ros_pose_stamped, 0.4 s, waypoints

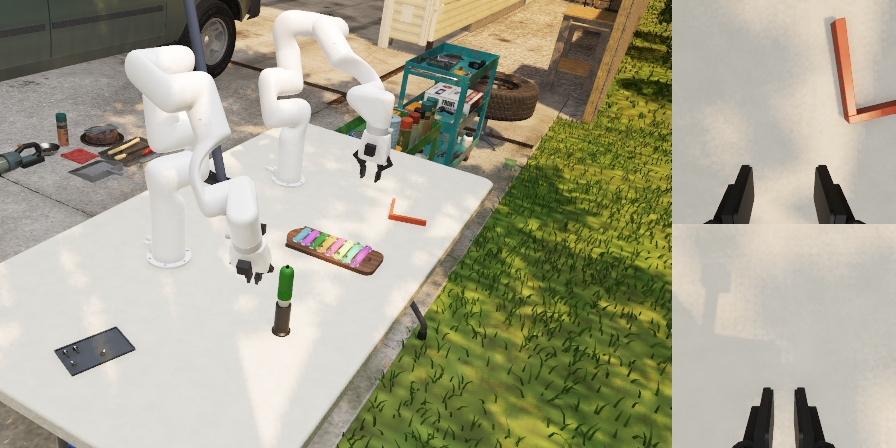R 349 -335 68, -9 40 -91, 96 28 2, 15. L 390 301 150, 0 0 -100, 100 4 0, 45. Camera 1058 -1475 1010, -35 80 -49, 88 46 12
right_pose: {position: {x: 0.3493, y: -0.3348, z: 0.0676}, orientation: {x: -0.586, y: -0.783, z: -0.135, w: 0.160}}
right_gripper: {position: 0.0150}
left_pose: {position: {x: 0.3896, y: 0.3015, z: 0.1497}, orientation: {x: 0.692, y: 0.722, z: -0.001, w: 0.001}}
left_gripper: {position: 0.0447}

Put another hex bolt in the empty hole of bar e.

right_pose: {position: {x: 0.3049, y: -0.4753, z: 0.0675}, orientation: {x: -0.534, y: -0.784, z: -0.182, w: 0.258}}
left_pose: {position: {x: 0.3896, y: 0.3015, z: 0.1497}, orientation: {x: 0.692, y: 0.722, z: 0.000, w: 0.000}}
